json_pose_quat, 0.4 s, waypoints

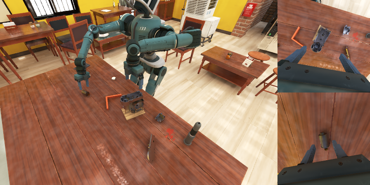R 625 -102 74, 20 12 -97, -94 -26 -23, 56. L 449 339 302, 0 0 -100, -1 100 0, 110. Base. Camera 806 777 766, -48 -53 -70, -74 67 1
{"right": {"position": [0.625, -0.102, 0.074], "rotation": [0.108, -0.793, 0.598, -0.047], "gripper": 0.056}, "left": {"position": [0.449, 0.339, 0.302], "rotation": [0.000, -0.003, 1.000, 0.001], "gripper": 0.110}, "base": [0.000, 0.000, 0.000]}

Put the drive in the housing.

{"right": {"position": [0.630, -0.099, 0.051], "rotation": [0.108, -0.791, 0.601, -0.048]}}
